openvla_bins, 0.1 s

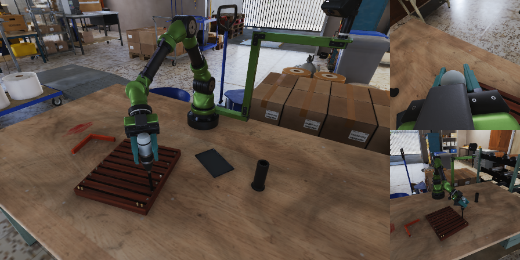R -135 77 585, 20 92 -34, -97 14 -21, 41. Camera 586, 1 -84 -54

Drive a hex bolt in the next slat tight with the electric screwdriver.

128 128 128 128 128 128 86
